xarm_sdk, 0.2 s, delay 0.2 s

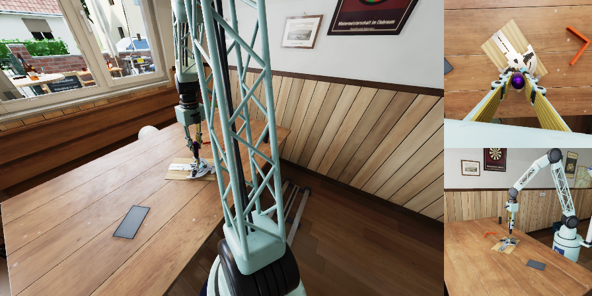R 534 -343 960, 1 -1 -100, -23 -97 1, 34. Base. Head -56 37. Camera 28 138 1456, 45 -67 -60, -83 -56 0
arm.set_servo_cartesian([534.4, -343.3, 959.8, 179.5, -0.8, -13.4])
arm.set_gripper_position(165)
base.move(0.0, 0.0, 0.0)
head.move(-56.2, 36.7)

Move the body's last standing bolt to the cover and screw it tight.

arm.set_servo_cartesian([539.7, -339.4, 995.5, 179.0, -2.0, -12.4])
arm.set_gripper_position(0)
